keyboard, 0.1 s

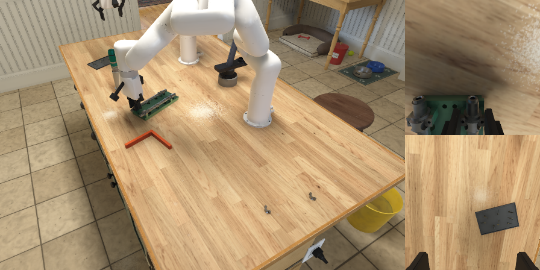R -479 501 1538, 1 100 0, -82 1 -57, 89. L -299 715 1036, 0 100 1, -78 0 62, 27. Camera 771, 0 66 76, 100 0 0

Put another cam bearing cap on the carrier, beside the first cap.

L> z15
